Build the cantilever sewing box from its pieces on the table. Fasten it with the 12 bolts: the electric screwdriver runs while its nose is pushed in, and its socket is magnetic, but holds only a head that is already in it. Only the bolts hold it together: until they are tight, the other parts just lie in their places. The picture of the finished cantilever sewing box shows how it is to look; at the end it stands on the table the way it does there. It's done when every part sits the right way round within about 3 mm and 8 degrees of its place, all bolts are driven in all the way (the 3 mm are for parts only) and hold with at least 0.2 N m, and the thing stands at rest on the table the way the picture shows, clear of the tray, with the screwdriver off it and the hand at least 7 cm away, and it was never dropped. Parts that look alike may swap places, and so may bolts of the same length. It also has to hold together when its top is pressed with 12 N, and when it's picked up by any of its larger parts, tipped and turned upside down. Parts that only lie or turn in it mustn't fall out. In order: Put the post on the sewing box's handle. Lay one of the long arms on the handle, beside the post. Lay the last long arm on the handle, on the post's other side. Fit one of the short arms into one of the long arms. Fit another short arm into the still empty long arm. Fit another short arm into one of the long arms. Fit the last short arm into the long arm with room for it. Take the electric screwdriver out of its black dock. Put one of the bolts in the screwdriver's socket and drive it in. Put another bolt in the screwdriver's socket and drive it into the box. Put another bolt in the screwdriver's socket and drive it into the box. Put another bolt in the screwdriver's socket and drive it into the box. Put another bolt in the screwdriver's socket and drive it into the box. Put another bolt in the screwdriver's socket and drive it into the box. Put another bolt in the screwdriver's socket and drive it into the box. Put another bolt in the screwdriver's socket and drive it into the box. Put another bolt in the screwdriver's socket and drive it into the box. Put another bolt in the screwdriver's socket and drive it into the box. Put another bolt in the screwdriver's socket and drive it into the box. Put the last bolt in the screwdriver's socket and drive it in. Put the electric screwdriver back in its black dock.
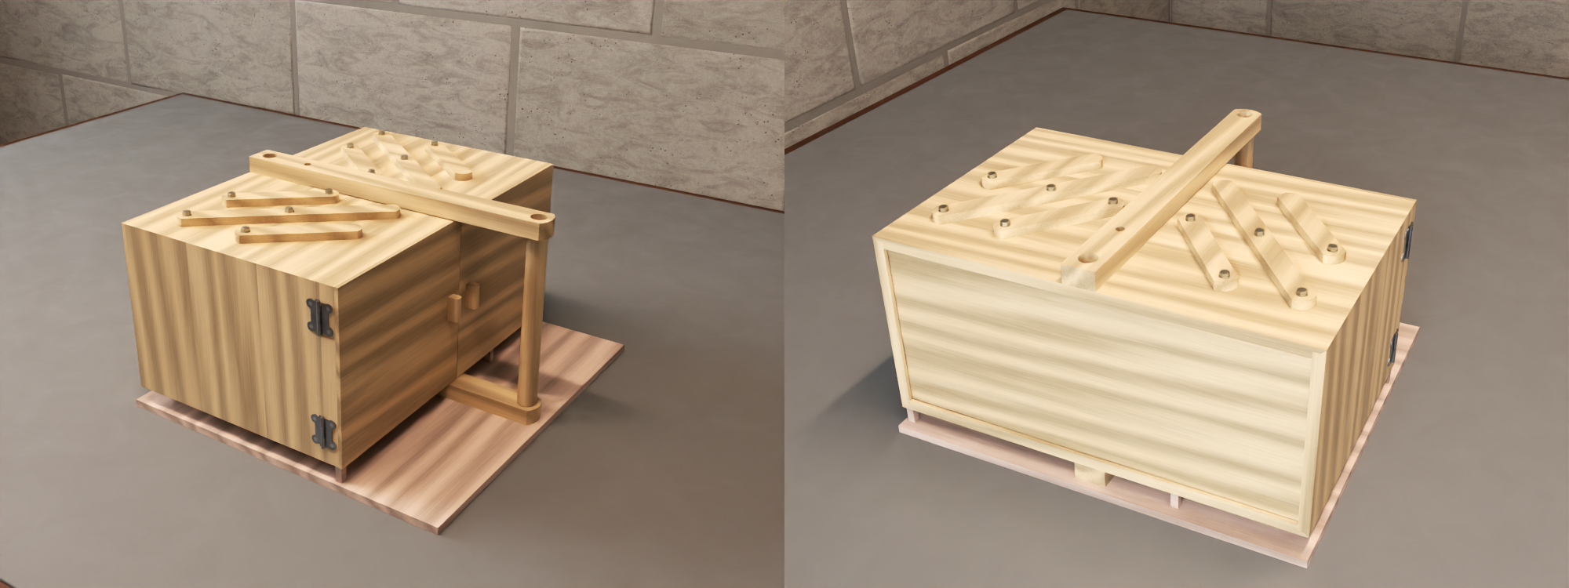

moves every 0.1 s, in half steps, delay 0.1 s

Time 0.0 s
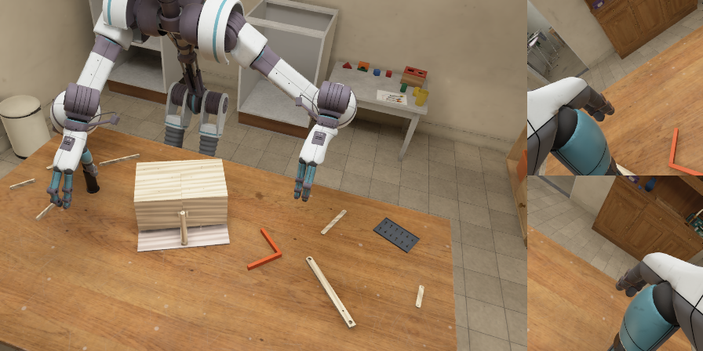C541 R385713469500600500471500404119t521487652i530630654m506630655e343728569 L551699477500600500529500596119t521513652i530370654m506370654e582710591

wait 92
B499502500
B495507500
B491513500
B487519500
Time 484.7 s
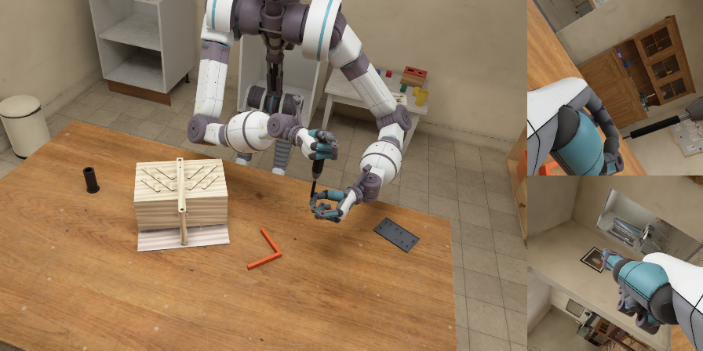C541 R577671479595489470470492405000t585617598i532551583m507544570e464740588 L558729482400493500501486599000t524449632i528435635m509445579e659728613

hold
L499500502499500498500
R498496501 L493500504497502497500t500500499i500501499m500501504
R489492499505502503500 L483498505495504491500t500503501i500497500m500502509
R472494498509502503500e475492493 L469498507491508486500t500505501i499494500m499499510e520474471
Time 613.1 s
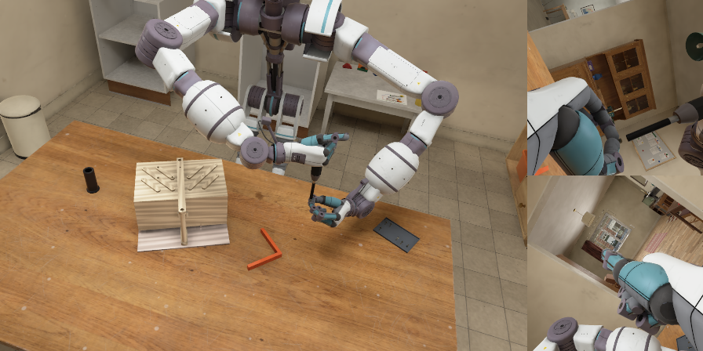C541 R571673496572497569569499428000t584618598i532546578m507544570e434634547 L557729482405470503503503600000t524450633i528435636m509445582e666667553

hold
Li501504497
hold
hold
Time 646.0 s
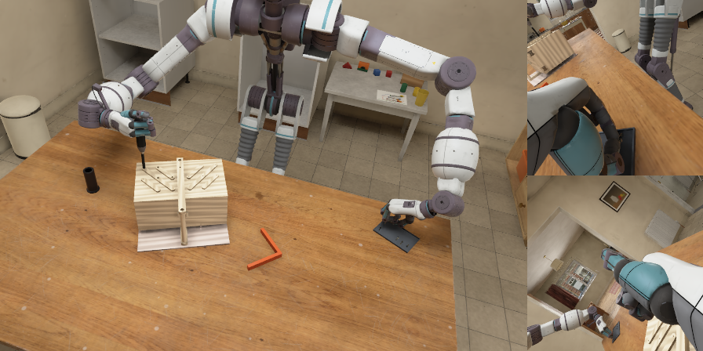C541 R433696537595500531531499405000t584618598i532560594m507559593e387728654 L648780515494599514593511465000t524451633i528435635m509445582e681655574

R498504499m500499496 L498500499
R498498499 L493496496502498501500
R499492498i500499496m500499496 L485492492507494504500
R505484494 L475486487515490508500
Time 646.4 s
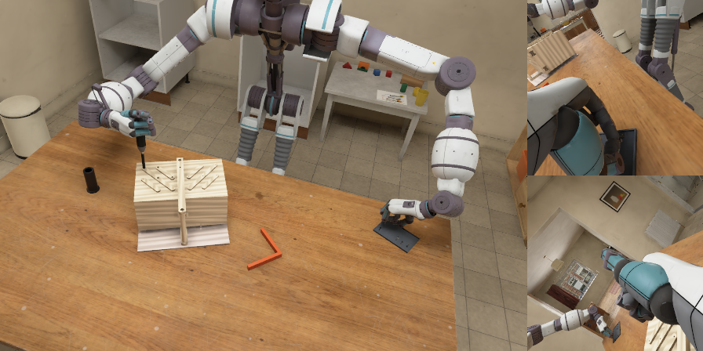C541 R433696537595500531531499405000t584618598i532559593m507558592e388728654 L647780515493599515593512466000t524451633i528435635m509445582e681655573

R518478490m500499496 L464482484521486513500
R537468484499502502500i500499496m500499496 L456478480524482516500
R559470480m500500496 L452476479526480517500
R580474475499504502500m500500496 L451476477529480518500e476528470
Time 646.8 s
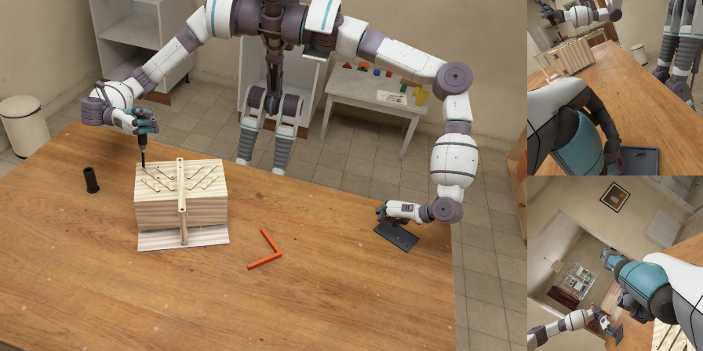C541 R438691535595499530530500405000t585617599i532557591m507556589e388727652 L639775512482594528595524479000t524451633i528435635m509445582e678657568

R594480471i500500496m500500496 L451476475529478518500e478536477
R597484468500506500500 L451478477529478518500
R594486467i500500496m500500496 L454478481526480517500e486538490
R584488472499504502500 L457482484524482516500e492546502
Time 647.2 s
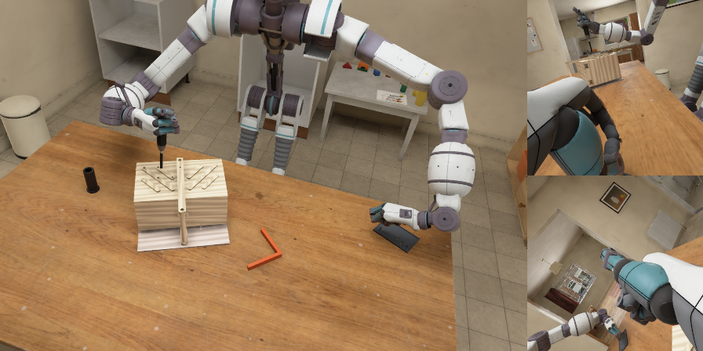C541 R456687528596499528528500404000t585617599i532557590m507555588e391729646 L628769507465584542592538499000t524451633i528435635m509445582e674663563

R572488476499504502500i500500496 L462484486521484514500e498550513
R569486479499506502500m501500496 L462482486521484514500e496550516
R575490477i501500496 L462482486521484514500e496554520
R580484473498504501500 L462478485521482514500e496554522
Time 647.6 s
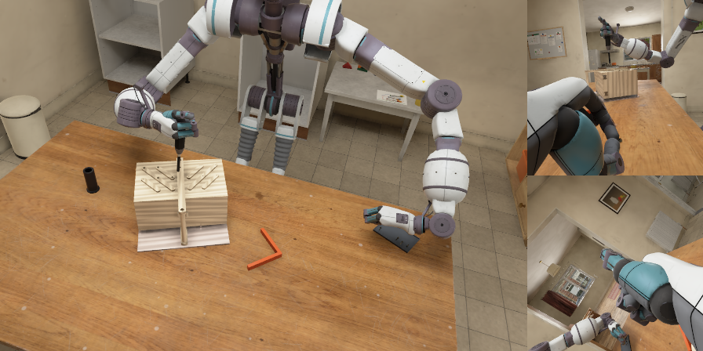C541 R472685523596500526526500404000t585617599i531556590m507554587e395732639 L619765504452573550587546516000t524451633i528435635m509445582e672672564

R587488471500506500500m500500496 L459480483524482516500e495560525
R593490469501506502500i500500496 L455482482526480517500e492566528
R597488468499506502500m500500496 L452480481526480517500e490568530
R598482466499506502500m500500496 L450474480527478519500t501497499e490566535
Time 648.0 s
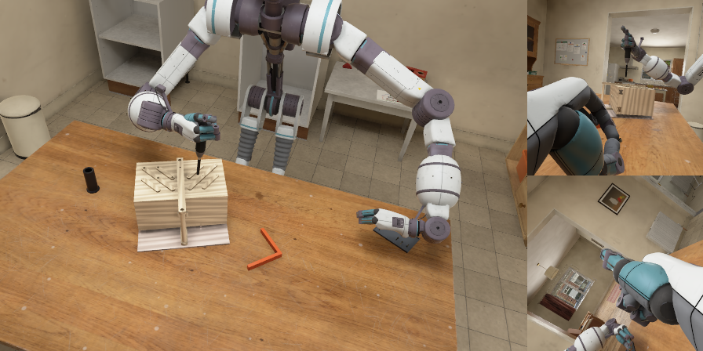C541 R490682517597499524524500403000t585617599i532556589m507553586e400734630 L610760501439558554579551535000t524451633i528435635m509445582e671684569

R601486467i500500496 L449478482529478518500e488568537
R601480467499506502500m500500496 L449476482529478518500e488566541
R599480468499506502500 L449474482529478518500e486562544
R599482468501506502500m500500496 L449474484529478518500e485562546
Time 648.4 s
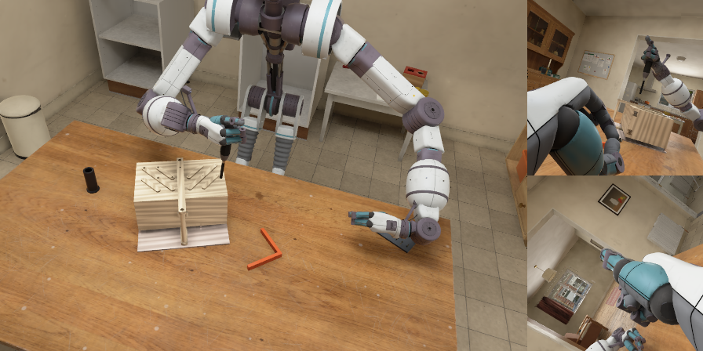C541 R511679510598500522522500402000t585617599i532555589m507553585e408735617 L599754496425538554566550556000t524451633i528435635m509445582e669698576

R600482465500506500500i500500496 L449474484527478519500e485560546
R600486463499506502500m500500496 L449476484527478519500t501496498m500500498e481560548
R600488463499506502500 L447478483529476518500e479560548
R600484465499506502500m500500496 L446476481529476518500m500499497e477556549
